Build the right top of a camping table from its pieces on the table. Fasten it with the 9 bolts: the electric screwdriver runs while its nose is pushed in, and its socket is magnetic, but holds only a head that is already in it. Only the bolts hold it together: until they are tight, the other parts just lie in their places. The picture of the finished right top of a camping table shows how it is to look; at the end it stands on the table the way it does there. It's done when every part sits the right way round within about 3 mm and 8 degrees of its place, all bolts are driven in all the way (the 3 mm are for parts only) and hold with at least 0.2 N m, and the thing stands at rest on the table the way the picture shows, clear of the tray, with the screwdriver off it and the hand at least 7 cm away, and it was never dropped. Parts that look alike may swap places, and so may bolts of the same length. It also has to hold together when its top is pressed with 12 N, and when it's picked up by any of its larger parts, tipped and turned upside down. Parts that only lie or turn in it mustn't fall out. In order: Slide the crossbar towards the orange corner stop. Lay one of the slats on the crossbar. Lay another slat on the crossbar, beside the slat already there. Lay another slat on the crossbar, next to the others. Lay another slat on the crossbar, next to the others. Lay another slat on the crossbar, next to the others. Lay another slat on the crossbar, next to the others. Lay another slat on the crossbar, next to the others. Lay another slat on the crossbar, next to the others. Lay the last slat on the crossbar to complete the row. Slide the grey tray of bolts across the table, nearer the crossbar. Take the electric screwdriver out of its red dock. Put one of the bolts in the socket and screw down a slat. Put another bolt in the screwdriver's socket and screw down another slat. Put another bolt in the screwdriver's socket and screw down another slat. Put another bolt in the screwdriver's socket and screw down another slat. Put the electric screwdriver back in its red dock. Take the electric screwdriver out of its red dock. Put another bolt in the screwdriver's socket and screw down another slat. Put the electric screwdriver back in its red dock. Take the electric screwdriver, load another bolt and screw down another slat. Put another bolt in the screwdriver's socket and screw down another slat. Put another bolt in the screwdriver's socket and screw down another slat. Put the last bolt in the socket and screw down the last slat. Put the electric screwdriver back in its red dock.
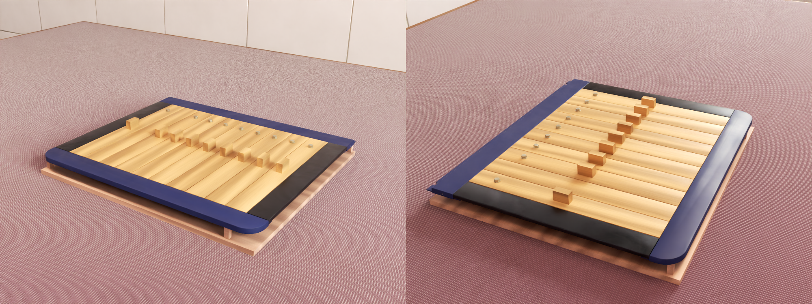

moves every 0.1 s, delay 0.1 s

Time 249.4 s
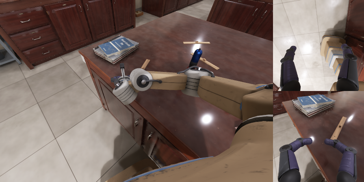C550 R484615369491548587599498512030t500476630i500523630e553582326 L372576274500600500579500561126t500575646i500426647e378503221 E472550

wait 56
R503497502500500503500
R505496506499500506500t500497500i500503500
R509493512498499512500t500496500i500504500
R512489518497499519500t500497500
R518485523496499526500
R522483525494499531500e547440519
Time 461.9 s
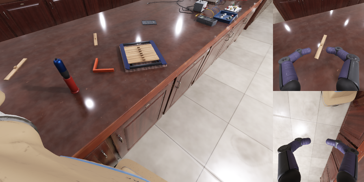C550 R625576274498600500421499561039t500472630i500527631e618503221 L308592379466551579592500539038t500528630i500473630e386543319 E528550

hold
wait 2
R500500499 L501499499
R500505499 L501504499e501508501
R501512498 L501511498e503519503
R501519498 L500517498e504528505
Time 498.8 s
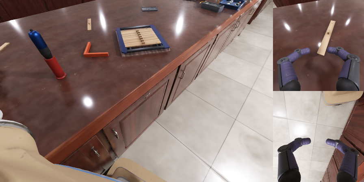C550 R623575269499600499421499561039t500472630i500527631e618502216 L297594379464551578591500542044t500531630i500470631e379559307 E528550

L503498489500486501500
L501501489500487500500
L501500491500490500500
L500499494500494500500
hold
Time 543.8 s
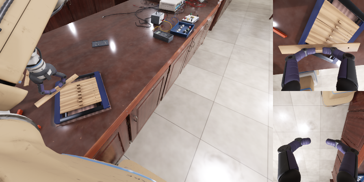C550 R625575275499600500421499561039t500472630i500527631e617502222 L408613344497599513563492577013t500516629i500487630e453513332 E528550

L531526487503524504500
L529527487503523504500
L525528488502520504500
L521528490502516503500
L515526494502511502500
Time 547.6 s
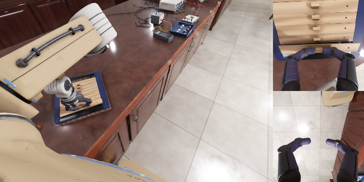C550 R625575275498600500421499561039t500472630i500527631e617502222 L426640337496598520593496537013t500516629i500487630e471539331 E528550

L498503499500499501500
L498504499e502503499
Re499500503 L498503499
L498500498
L497499497
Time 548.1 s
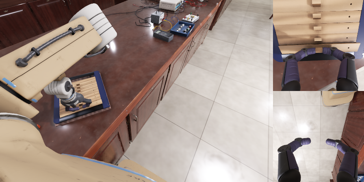C550 R625575275498600500421499561039t500472630i500527631e617502222 L426641337495598520593497537013t500516629i500487630e471540331 E528550

L498501496500500501500
L499500498499500501500
L499501499498500501500
L499502499496500500500
L499501499493500499500
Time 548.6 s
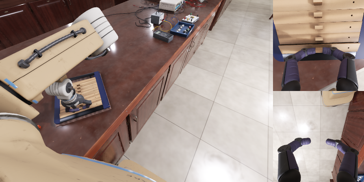C550 R625575275498600500421499561039t500472630i500527631e617502222 L425643336494598518593499537013t500516629i500487630e471541331 E528550

L499500500491500497500
L499500500490500496500
L499501500491500496500
L499500500493500497500
L500499500496500498500
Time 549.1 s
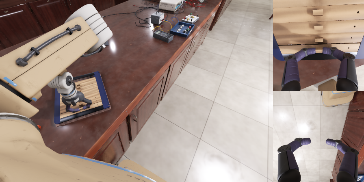C550 R625575275498600500421499561039t500472630i500527631e617502222 L425643336499600503593500537013t500516629i500487630e468540333 E528550

Li500508496
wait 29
Lt500497499i500505498
L499499499t500499500i500501500
Lt500502500i500498500
Lt500504500i500496500
Lt500508501i500491500
Lt500508501i500491500
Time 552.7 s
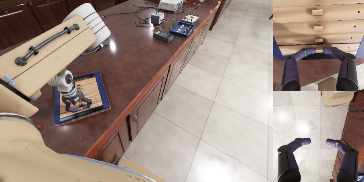C550 R625575275498600500421499561039t500472630i500527631e617502222 L425643336500600500593500537017t500519629i500485630e466539334 E528550

Lt500507502i500493501
Lt500505501
Li500499501
hold
L500499499
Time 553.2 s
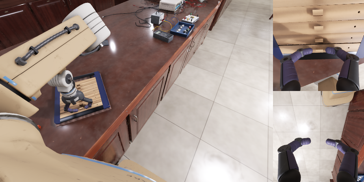C550 R625575275498600500421499561039t500472630i500527631e617502222 L425643336500600500593500537034t500527630i500477630e466539334 E528550

L500497499t500500501
L500491499t500498500i500501500
L499481500t500495498i500505498
L499477499t500493498i500508497
L499479499t500498500i500499500
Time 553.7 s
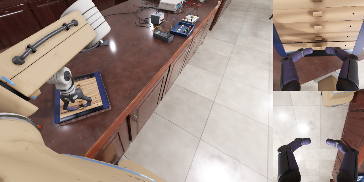C550 R625575275498600500421499561039t500472630i500527631e617502222 L425638336500600501593500537029t500524629i500479630e467536333 E528550

L499485499
hold
Li500498501
hold
hold
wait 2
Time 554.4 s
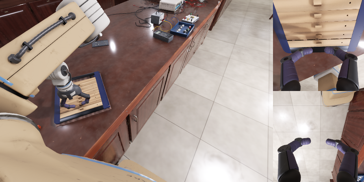C550 R625575275498600500421499561039t500472630i500527631e617502222 L425634336500600500593500537030t500523630i500477631e467531333 E528550

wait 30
B501500506
B504499520
B507498537
L500499500 B510497551
B512496562
B513496567
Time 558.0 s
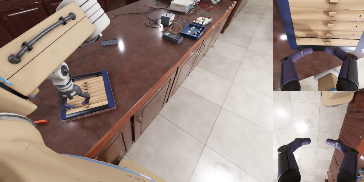C550 R626575275498600500421499561039t500472630i500527631e618502226 L425633337500600500593500537030t500523630i500477631e465531332 E528550

B513496567
B512496562
B510497550
B507498535
B503499517
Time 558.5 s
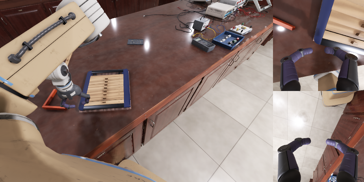C550 R625575275498600500421499561039t500472630i500527631e617502223 L425633336500600500593500537030t500523630i500477631e466531332 E528550

hold
hold
hold
hold
hold
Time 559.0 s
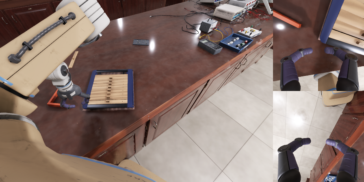C550 R625575275498600500421499561039t500472630i500527631e617502222 L425633336500600500593500537030t500523630i500477631e467531333 E528550

hold
hold
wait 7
L497498502501500501500
L493497505502500501500t500503500i500497500
L487496511504499502500t500504500i500496500
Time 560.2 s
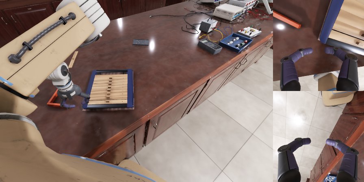C550 R625575275498600500421499561039t500472630i500527631e617502222 L425633337500600501593500537030t500523630i500477631e467531332 E528550

L481494518506498504500
L476493524507498506500
L472492529509498507500
L469491532510498507500
L466489535511498507500
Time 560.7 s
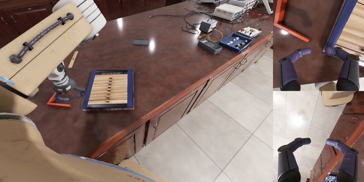C550 R625575275498600500421499561039t500472630i500527631e617502222 L415631347492599511592503540037t500527630i500473631e464532334 E528550

L466488536512499507500e488501505
Re499500503 L466489537513499508500
L466489537513500508500
L468491536513500507500e487507504
L470488537513501506500
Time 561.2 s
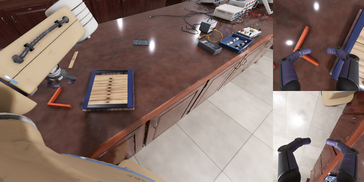C550 R625576275498600500421499561039t500472630i500527631e618502222 L398626367479593530590506543037t500527630i500473631e458534337 E528550

L472489535513502506500
L473489535513503506500
L474488539514503506500
L475487542515505506500
L478486543516506505500e479510503
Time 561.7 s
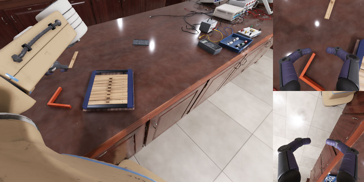C550 R625576275498600500421499561039t500472630i500527631e618502222 L381621390471580553591506541037t500527630i500473631e447539339 E528550

L482485544516508504500
L486484543516510504500
L492483540515512503500
L498483538514514502500
L503484532512513501500
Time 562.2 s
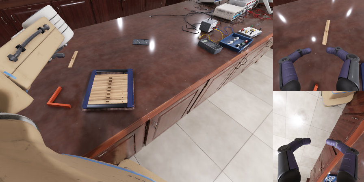C550 R625574275498600500421499561039t500472630i500527631e617502221 L374613411477563574596503528037t500527630i500473631e436542340 E528550

L505485528510513500500
L506489520507510499500
L505492512505508500500
L504495505
hold
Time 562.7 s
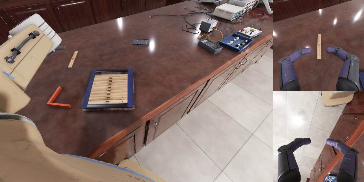C550 R626575275498600500421499561039t500472630i500527631e618502221 L376607425492551585600500509037t500527630i500473631e426547339 E528550

hold
hold
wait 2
R500500498 L500499498
R500505498 L500504499e502511500
R500512498e501514504 L501511499e507525500
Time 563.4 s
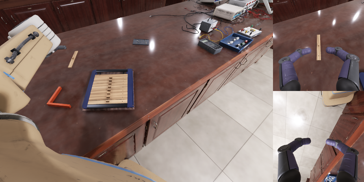C550 R625575275499600500421499561039t500472630i500527631e617502221 L376607425493551586600500508037t500527630i500473631e426547339 E528550

R500520499e501521504 L501518499e510535501
R501526499e500527504 L501524498500500500500e510541501
R501529498e500531503 L501528498e509545501
R500531498e500534503 L500530498e508548501
R500533498e499536503 L500532499e507549502
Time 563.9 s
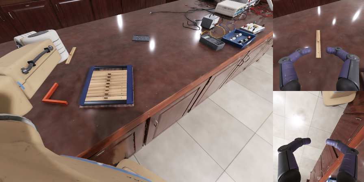C550 R625577274499600500421499561039t500472630i500527631e618502221 L376610424494551586600500508037t500527630i500473631e429554338 E528550

R500531498e497535503 L500530499e507546503
R500529498e496534502 L501528498e507544504
R500525498e494530502 L500523498e507539506
R500518498e492524501 L500516499e506531506
R500511498e492518501 L500511499e505525506
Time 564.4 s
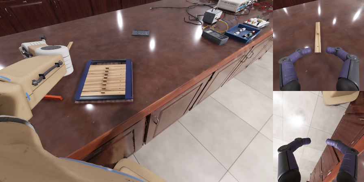C550 R624580273499600500421499561039t500472630i500527631e620505219 L375612423493551586600500508037t500527630i500473631e432564335 E528550

Re492509502 L500502499e504515505
hold
hold
hold
hold
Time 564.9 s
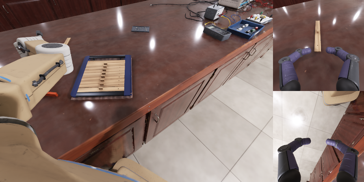C550 R624575272499600500421499561039t500472630i500527631e618502218 L375607422493551586600500508037t500527630i500473631e433564335 E528550

hold
hold
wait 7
L500499499
L500503500
L499509502500501500500
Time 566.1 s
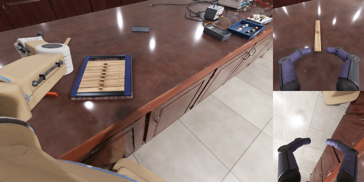C550 R624575272499600500421499561039t500472630i500527631e618502218 L375607422493551586600500508037t500527630i500473631e433564335 E528550

L497516505
L497519507
L498516507
L499513508
L499508509
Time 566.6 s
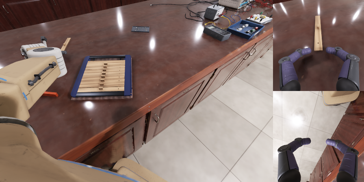C550 R624575272498600500421499561039t500472630i500527631e618502218 L374616426494551586600500507037t500527630i500473631e426566334 E528550

L499503510
L499500510
L500498510
L500498507
L500498503501501500500
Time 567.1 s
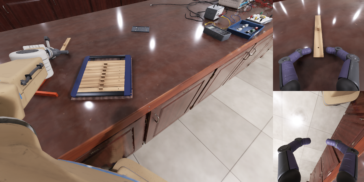C550 R624575272498600500421499561039t500472630i500527631e618502218 L373619432494551586600500507037t500527630i500473631e415566331 E528550

hold
hold
L502497498500500500500
Lt500493500i500505500
hold
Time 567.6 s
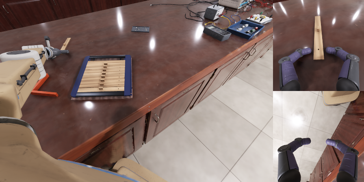C550 R624575272498600500421499561039t500472630i500527631e618502218 L373619433495551586600500506037t500527630i500473630e410566329 E528550

Li500505500
Li500505500
L501498497i500505500
Lt500499500i500505500
Lt500497500i500502500
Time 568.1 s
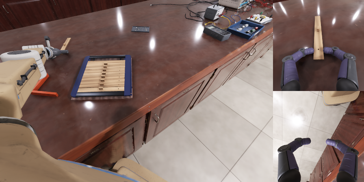C550 R624575272499600500421499561039t500472630i500527631e618502218 L373619433495551586600500506023t500520630i500481631e410566329 E528550

Lt500501500
Lt500499499i500504498
Lt500497498i500508496
Lt500494497i500510495
hold
Lt500494498i500510496
hold
Lt500494497
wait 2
L501497498
L501497497
L501496495499501500500
L502496492498502500500
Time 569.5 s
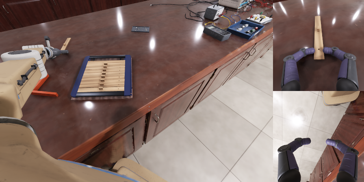C550 R624575272499600500421499561039t500472630i500527631e618502218 L373619433495551586600500506020t500519630i500483631e411566330 E528550

L503495488498504500500
L505496482496507500500
L505496477495508500500
L505496474494510500500i500510495
L505497474494511500500
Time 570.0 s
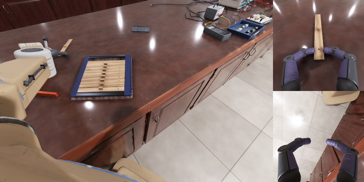C550 R624575272499600500421499561039t500472630i500527631e618502218 L375618425504556583600500496020t500519630i500483631e420566333 E528550

L505498474493511501500
L505498474493511501500
L505498474493511501500
L505498473493511501500
L505498474494511501500
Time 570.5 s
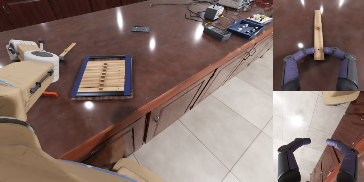C550 R624575272499600500421499561039t500472630i500527631e618502218 L377617413516565575598500478020t500519630i500483631e421569332 E528550

L505498474494511501500
L505499475494511502500
L504499478494510502500
L503500482495508501500
L502500487497506500500
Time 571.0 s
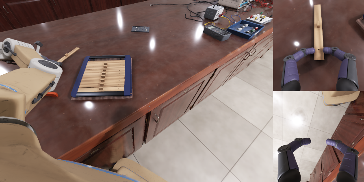C550 R624575272499600500421499561039t500472630i500527631e618502218 L379617401526572564592501461019t500519630i500483631e419575328 E528550

L501499492498503500500
L501498495
L501498497500501500500
hold
L500498499
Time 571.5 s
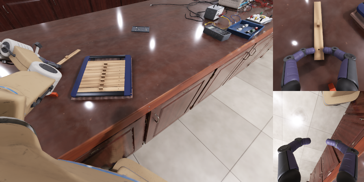C550 R624575272499600500421499561039t500472630i500527631e618502218 L380618397529575560590500456019t500519630i500483631e418577327 E528550

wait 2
Lt500497499i500505498
Lt500501500i500499500
Lt500503500i500498500
Lt500505500i500495500
Lt500508500i500490500
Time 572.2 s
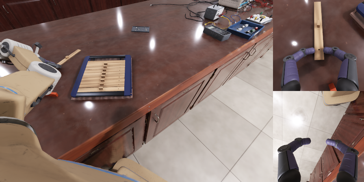C550 R624575272499600500421499561039t500472630i500527631e618502218 L380618397530575560590500456022t500521630i500482631e417577327 E528550

Lt500506500
Lt500503500
hold
hold
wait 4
L500496499
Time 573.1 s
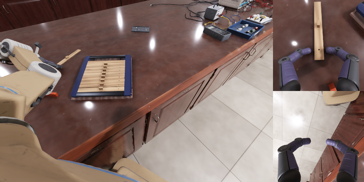C550 R624575272499600500421499561039t500472630i500527631e618502218 L380618397530575560590499456038t500528630i500473631e417577327 E528550

L500493499
L501489499
L502484501
L503481504
L505478509
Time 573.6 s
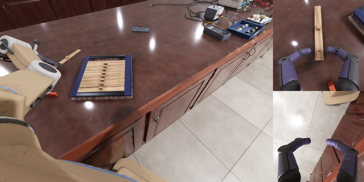C550 R624575272499600500421499561039t500472630i500527631e618502218 L380613398530575560590500456038t500528630i500473631e417576327 E528550

L508477512500500500500
L507480512
L505485509
L503490505
hold
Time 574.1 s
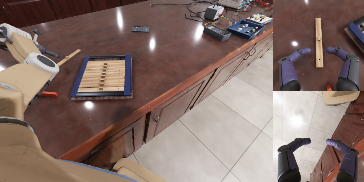C550 R624575272499600500421499561039t500472630i500527631e618502218 L383604404530575559590500456038t500528630i500473631e417571330 E528550

hold
hold
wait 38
L501499499501500500500
L502501500503500499500t500495500i500504500
L502503501505500498500t500493500i500507500
